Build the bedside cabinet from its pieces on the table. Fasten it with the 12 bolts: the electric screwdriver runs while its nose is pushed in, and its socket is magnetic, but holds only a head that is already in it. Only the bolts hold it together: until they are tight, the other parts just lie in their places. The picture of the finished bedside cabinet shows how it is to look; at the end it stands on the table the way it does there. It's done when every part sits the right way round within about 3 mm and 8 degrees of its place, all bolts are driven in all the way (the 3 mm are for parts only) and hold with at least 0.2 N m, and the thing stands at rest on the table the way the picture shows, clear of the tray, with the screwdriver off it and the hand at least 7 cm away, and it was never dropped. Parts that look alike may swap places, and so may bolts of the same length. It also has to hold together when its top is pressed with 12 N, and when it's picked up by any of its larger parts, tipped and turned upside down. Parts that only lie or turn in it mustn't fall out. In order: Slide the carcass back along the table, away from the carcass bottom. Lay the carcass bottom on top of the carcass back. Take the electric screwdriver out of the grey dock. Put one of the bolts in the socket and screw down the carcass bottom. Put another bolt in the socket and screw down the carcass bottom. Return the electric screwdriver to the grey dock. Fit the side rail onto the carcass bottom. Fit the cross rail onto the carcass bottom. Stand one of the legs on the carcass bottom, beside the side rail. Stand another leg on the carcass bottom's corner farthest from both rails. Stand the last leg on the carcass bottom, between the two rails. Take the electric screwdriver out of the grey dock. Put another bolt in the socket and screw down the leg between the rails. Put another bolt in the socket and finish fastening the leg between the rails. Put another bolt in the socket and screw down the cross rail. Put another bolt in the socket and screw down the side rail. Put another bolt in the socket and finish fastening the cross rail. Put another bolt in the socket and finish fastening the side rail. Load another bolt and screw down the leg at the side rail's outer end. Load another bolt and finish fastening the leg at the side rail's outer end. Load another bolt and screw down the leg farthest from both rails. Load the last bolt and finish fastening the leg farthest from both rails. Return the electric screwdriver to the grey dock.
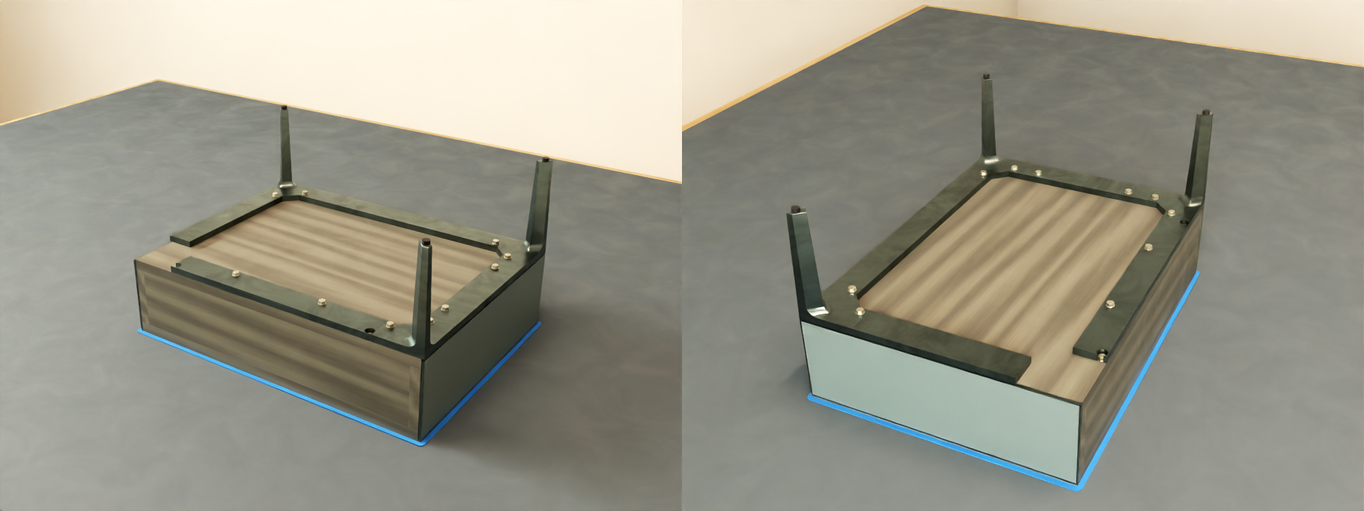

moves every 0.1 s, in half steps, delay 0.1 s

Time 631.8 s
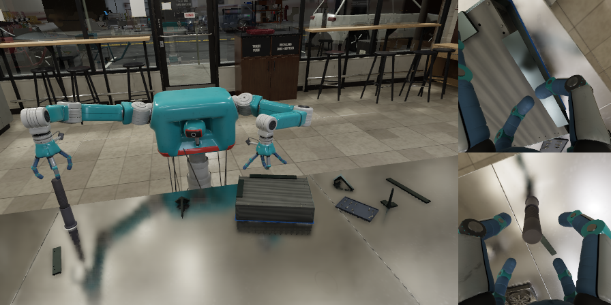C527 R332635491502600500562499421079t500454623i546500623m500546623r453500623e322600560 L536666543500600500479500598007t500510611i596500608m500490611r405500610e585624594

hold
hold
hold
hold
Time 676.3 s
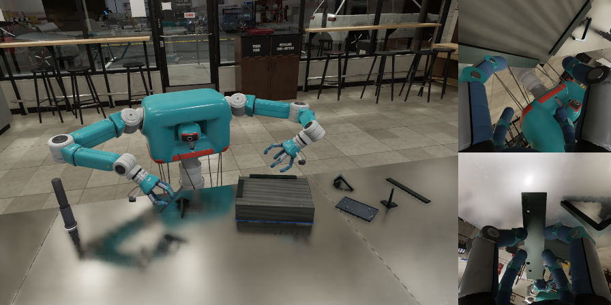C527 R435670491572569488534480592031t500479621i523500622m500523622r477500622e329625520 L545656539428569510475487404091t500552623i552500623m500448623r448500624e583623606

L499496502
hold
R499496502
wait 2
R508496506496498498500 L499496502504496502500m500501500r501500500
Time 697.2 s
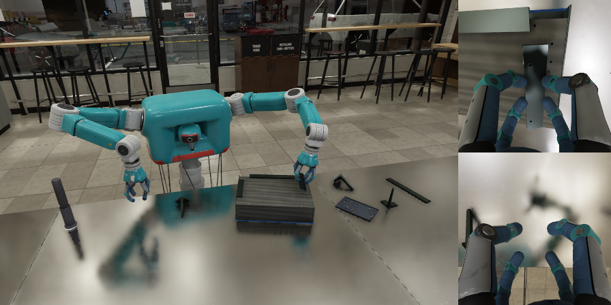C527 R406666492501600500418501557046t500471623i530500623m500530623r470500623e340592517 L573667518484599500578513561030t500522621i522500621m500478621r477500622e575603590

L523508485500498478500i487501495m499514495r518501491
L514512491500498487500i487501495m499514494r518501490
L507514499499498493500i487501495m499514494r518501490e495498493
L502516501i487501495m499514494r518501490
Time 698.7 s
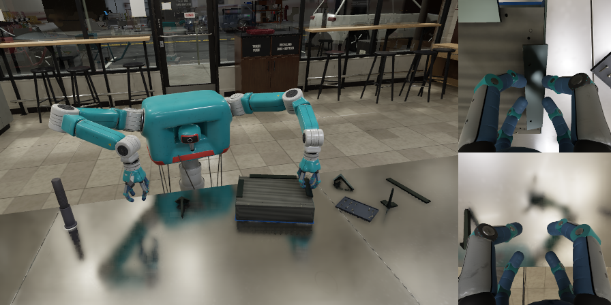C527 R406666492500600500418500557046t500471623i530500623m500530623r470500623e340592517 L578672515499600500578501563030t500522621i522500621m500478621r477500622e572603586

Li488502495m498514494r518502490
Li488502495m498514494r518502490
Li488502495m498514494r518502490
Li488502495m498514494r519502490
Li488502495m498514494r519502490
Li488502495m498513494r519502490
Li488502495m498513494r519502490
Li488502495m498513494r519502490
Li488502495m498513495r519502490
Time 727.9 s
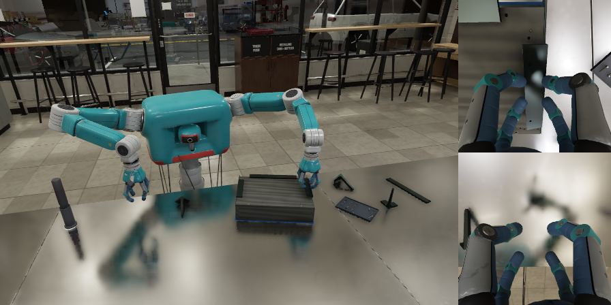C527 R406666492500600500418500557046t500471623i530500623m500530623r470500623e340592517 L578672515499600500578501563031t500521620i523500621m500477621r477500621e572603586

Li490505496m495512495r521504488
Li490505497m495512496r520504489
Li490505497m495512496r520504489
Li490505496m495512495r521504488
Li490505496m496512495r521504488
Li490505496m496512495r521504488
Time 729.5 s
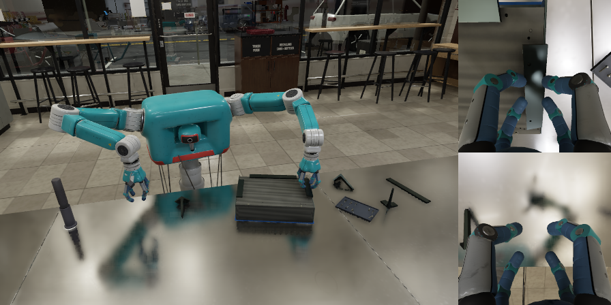C527 R406666492500600500418500557046t500471623i530500623m500530623r470500623e340592517 L578672515499600500578501563031t500521620i523500621m500477621r477500621e572603586

Li490505496m496512495r521504488
Li490505496m496512495r521504488
Li490505496m496512495r521504488
Li490505496m496512495r521504488
Li490505496m496512495r521504488
Li490505496m496512495r521504488
Li490505496m496512495r521504488
Li490505497m496512496r521504488
Li490505497m496512496r521504488
Li490505497m496512496r521504488
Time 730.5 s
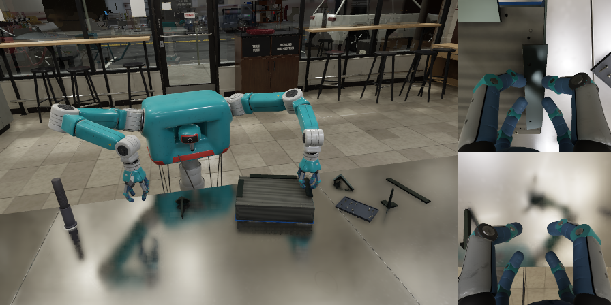C527 R406666492500600500418500557046t500471623i530500623m500530623r470500623e340592517 L578672515499600500578501563031t500521620i523500621m500477621r477500621e572603586

Li490505496m496512495r521504487
Li489505496m496512495r521504488
Li489505496m496512495r521504488
Li490505496m496512495r521504488
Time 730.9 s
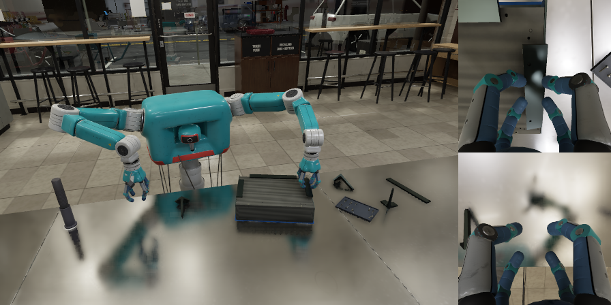C527 R406666492500600500418500557046t500471623i530500623m500530623r470500623e340592517 L578672515499600500578501563031t500521620i523500621m500477621r477500621e572603586

Li490505496m496512495r521504488
Li490505496m496512495r521504488
Li490505497m496512496r520504489
Li490505497m496512496r520504489
Li490505496m496512495r521504488
Li489505496m496512496r521504488
Li489505496m496512496r521504488
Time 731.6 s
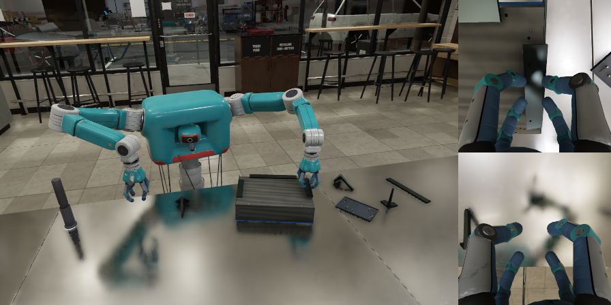C527 R406666492500600500418500557046t500471623i530500623m500530623r470500623e340592517 L578672515499600500578501563031t500521620i523500621m500477621r477500621e572603586

Li490505496m496512495r521504488
Li490505496m496512495r521504488
Li490505496m496512495r521504488
Li490505496m496512495r520504488
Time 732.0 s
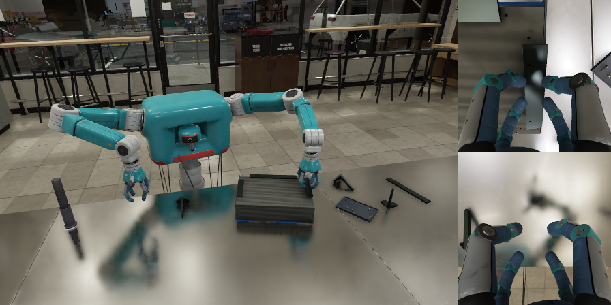C527 R406666492500600500418500557046t500471623i530500623m500530623r470500623e340592517 L578672515499600500578501563031t500521620i523500621m500477621r477500621e572603586

Li490505496m496512495r520504488
Li490505496m496512495r521504488
Li490505496m496512495r521504488
Li490505497m496512496r521504489
Li490505497m496512496r521504489
Li490505497m496512496r521504489
Li489505496m496512496r521504488
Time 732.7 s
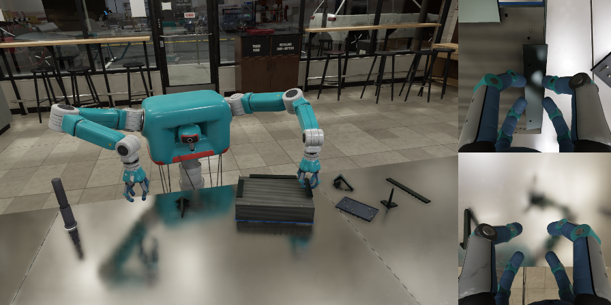C527 R406666492500600500418500557046t500471623i530500623m500530623r470500623e340592517 L578672515499600500578501563031t500521620i523500621m500477621r477500621e572603586

Li489505496m496512496r521504488
Li489505496m496512495r521504488
Li489505496m496512495r521504488
Li489505496m496512495r521504488
Li489505496m496512495r521504488
Li489505496m496512495r521504488
Li489505496m496512496r521504489
Li489505496m496512496r521504489
Li489505496m496512496r521504488
Li489505496m496512495r521504488
Li489505496m496512495r521504488
Li489505496m496512495r521504488
Li489505496m496512495r521504488
Li489505496m496512495r521504488
Li489505496m496512496r521504489
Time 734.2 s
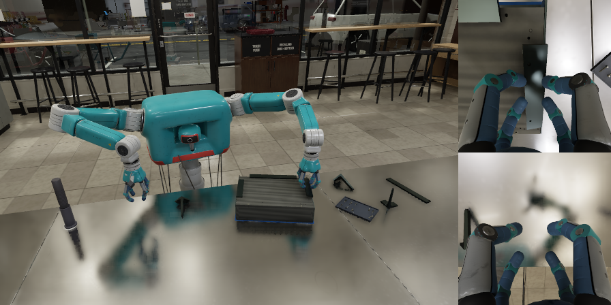C527 R406666492500600500418500557046t500471623i530500623m500530623r470500623e340592517 L578672515499600500578501563031t500521620i523500621m500477621r477500621e572603586

Li489505496m496512496r521504489
Li489505495m496512495r521504488
Li489505496m496512495r521504488
Li489505496m496512495r521504488
Li489505496m496512495r521504488
Li489505496m496512496r521504489
Li489505496m496512496r521504489
Li489505496m496512495r521504488
Li489505496m496512495r521504488
Li489505496m496512495r521504488
Li489505496m496512495r521504488
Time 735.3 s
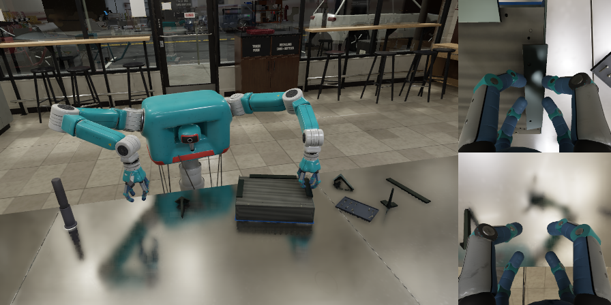C527 R406666492500600500418500557046t500471623i530500623m500530623r470500623e340592517 L578672515499600500578501563031t500521620i523500621m500477621r477500621e572603586

Li489505496m496512495r521504488
Li489505496m496512496r521504489
Li489505496m496512496r521504489
Li489505496m496512495r521504488
Li489505496m496512495r521504488
Li489505496m496512495r521504488
Li489505496m496512495r521504488
Li489505496m496512495r521504488
Li489505496m496512496r521504489
Li489505496m496512496r521504489
Li489505496m496512496r521504488
Li489505496m496512495r521504488
Li489505496m496512495r521504488
Li489505496m496512495r521504488
Li489505496m496512495r521504488
Li489505496m496512495r521504488
Li489505496m496512495r521504488
Li489505496m496512496r521504489
Li489505496m496512496r521504489
Li489505496m496512495r521504488
Li489505496m496512495r521504488
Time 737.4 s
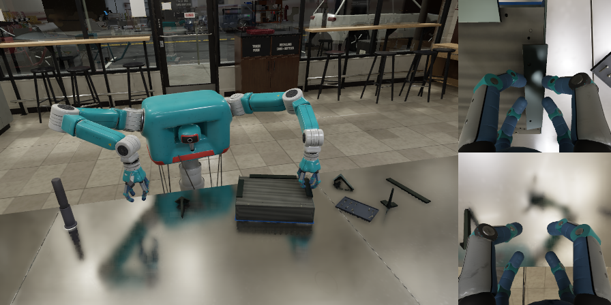C527 R406666492500600500418500557046t500471623i530500623m500530623r470500623e340592517 L578672515499600500578501563031t500521620i523500621m500477621r477500621e572603586

Li489505496m496512495r521504488
Li489505496m496512495r521504488
Li489505496m496512495r521504488
Li489505496m496512495r521504488
Li489505496m496512496r521504489
Li489505496m496512496r521504489
Li489505496m496512496r521504488
Li489505496m496512495r521504488
Li489505496m496512495r521504488
Li489505496m496512495r521504488
Li489505496m496512495r521504488
Li489505496m496512495r521504488
Li489505496m496512495r521504488
Li489505496m496512496r521504489
Li489505496m496512496r521504489
Li489505496m496512495r521504488
Li489505496m496512495r521504488
Li489505496m496512495r521504488
Li489505496m496512495r521504488
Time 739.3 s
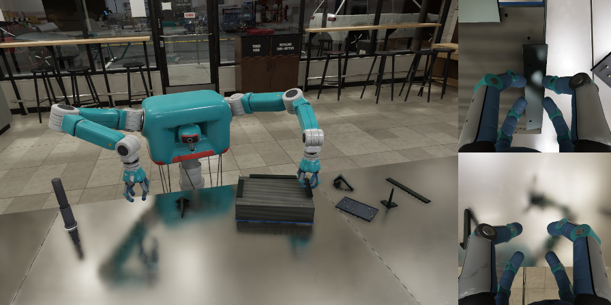C527 R406666492500600500418500557046t500471623i530500623m500530623r470500623e340592517 L578672515499600500578501563031t500521620i523500621m500477621r477500621e572603586

Li489505496m496512495r521504488
Li489505496m496512495r521504488
Li489505496m496512496r521504489
Li489505496m496512496r521504489
Li489505496m496512496r521504488
Lt500489495i489505496m496512495r521504488
Li489505496m496512495r521504488
Li489505496m496512495r521504488
Li489505496m496512496r521504489
Li489505496m496512496r521504489
Li489505496m496512495r521504488
Li489505496m496512495r521504488
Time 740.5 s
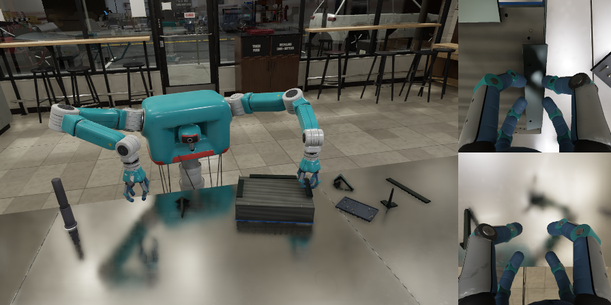C527 R406666492500600500418500557046t500471623i530500623m500530623r470500623e340592517 L578672515499600500578501563031t500521620i522500621m500477621r477500621e572603586

Li489505496m496512495r521504488
Li489505496m496512495r521504488
Li489505496m496512495r521504488
Li489505496m496512496r521504489
Li489505496m496512496r521504489
Li489505496m496512496r521504488
Li489505496m496512495r521504488
Li489505496m496512495r521504488
Li489505496m496512495r521504488
Li489505496m496512495r521504488
Li489505496m496512495r521504488
Li489505496m496512496r521504488
Li489505496m496512496r521504488
Li489505496m496512496r521504488
Li489505496m496512495r521504488
Li489505496m496512495r521504488
Li489505496m496512495r521504488
Li489505496m496512496r521504488
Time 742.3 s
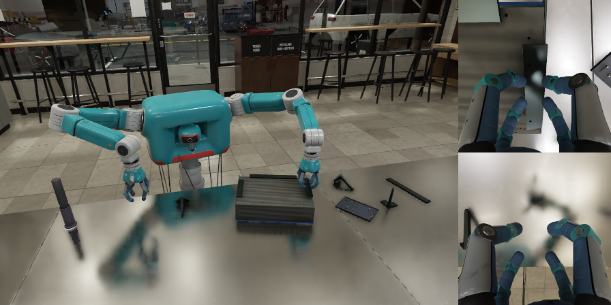C527 R406666492500600500418500557046t500471623i530500623m500530623r470500623e340592517 L578672515499600500578501563031t500521620i522500621m500477621r477500621e572603586

Li489505496m496512496r521504488
Li489505496m496512496r521504488
Li489505496m496512495r521504488
Li489505496m496512495r521504488
Li489505496m496512495r521504488
Li489505496m496512495r521504488
Li489505496m496512496r521504488
Li489505496m496512496r521504488
Li489505496m496512496r521504489
Li489505496m496512495r521504488
Li489505496m496512495r521504488
Li489505496m496512495r521504488
Li489505496m496512495r521504488
Li489505496m496512496r521504489
Li489505496m496512496r521504489
Li489505496m496512496r521504488
Li489505496m496512495r521504488
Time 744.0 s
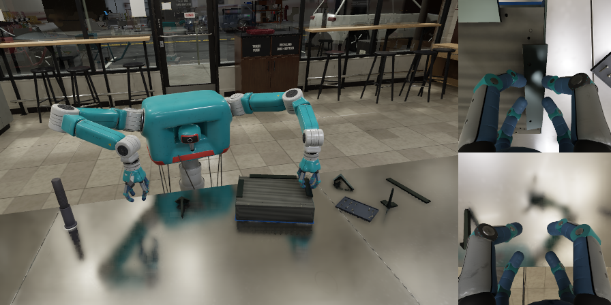C527 R406666492500600500418500557046t500471623i530500623m500530623r470500623e340592517 L578672515499600500578501563031t500521620i522500621m500477621r477500621e572603586

Li489505496m496512495r521504488
Li489505496m496512495r521504488
Li489505496m496512496r521504489
Li489505496m496512496r521504489
Li489505496m496512496r521504489
Li489505496m496512495r521504488
Li489505496m496512495r521504488
Li489504496m496512495r521504488
Li489505496m496512496r521504489
Li489505496m496512496r521504489
Lt500488494i489505496m496512496r521504488
Li489504496m496512495r521504488
Li489504496m496512495r521504488
Li489504496m496512495r521504488
Li489504496m496512496r521504488
Li489504496m496512496r521504488
Li489504496m496512496r521504488
Li489504496m496512495r521504488
Li489504496m496512495r521504488
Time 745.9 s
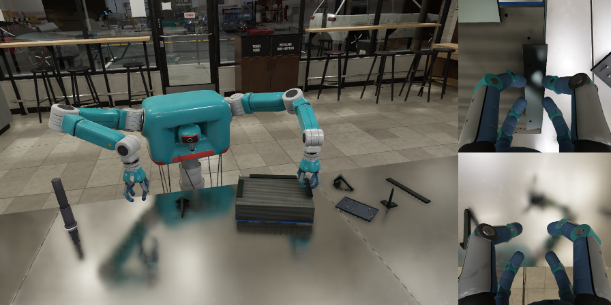C527 R406666492500600500418500557046t500471623i530500623m500530623r470500623e340592517 L578672515499600500578501563031t500521620i523500621m500477621r477500621e572603586

Li489504496m496512495r521504488
Li489504496m496512496r521504488
Li489504496m496512496r521504488
Li489504496m496512496r521504488
Li489504496m496512495r521504488
Li489504496m496512495r521504488
Li489504496m496512495r521504488
Li489504496m496512496r521504488
Li489504496m496512496r521504488
Li489504496m496512496r521504488
Li489504496m496512495r521504488
Li489504496m496512495r521504488
Li489504496m496512495r521504488
Li489504496m496512496r521504488
Li489504496m496512496r521504488
Li489504496m496512496r521504488
Li489504496m496512495r521504488
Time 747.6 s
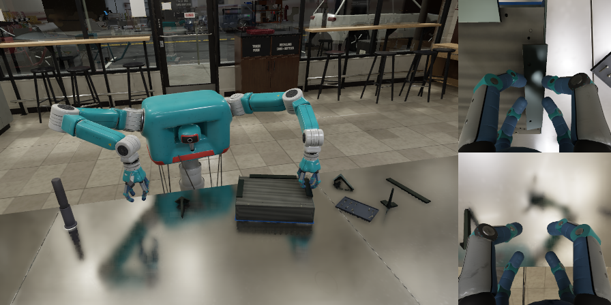C527 R406666492500600500418500557046t500471623i530500623m500530623r470500623e340592517 L578672515499600500578501563031t500521620i523500621m500477621r477500621e572603586

Li489504496m496512495r521504488
Li489504496m496512495r521504488
Li489504496m496512495r521504488
Li489504496m496512496r521504488
Li489504496m496512496r521504488
Li489504496m496512496r521504488
Li489504496m496512495r521504488
Li489504496m496512495r521504488
Li489504496m496512495r521504488
Li489504497m496512496r521504489
Li489504497m496512496r521504489
Li489504496m496512496r521504489
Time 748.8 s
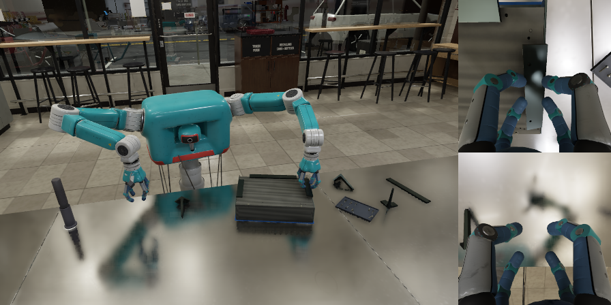C527 R406666492500600500418500557046t500471623i530500623m500530623r470500623e340592517 L578672515499600500578501563031t500521620i523500621m500477621r477500621e572603586

Li489504495m496512495r521504488
Li489504495m496512495r521504488
Li489504496m496512496r521504489
Li489504496m496512496r521504489
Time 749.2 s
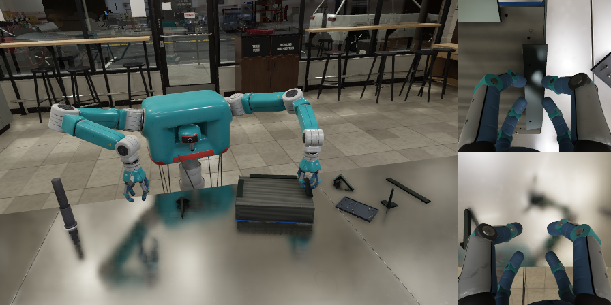C527 R406666492500600500418500557046t500471623i530500623m500530623r470500623e340592517 L578672515499600500578501563031t500521620i522500621m500477621r477500621e572603586

Li489504496m496512496r521504489
Li489504496m496512495r520504488
Li489504496m496512495r520504488
Li489504496m496512495r520504489
Li489504496m496512496r520504489
Li489504496m496512496r520504489
Li489504496m496512496r520504489
Li489504496m496512495r520504489
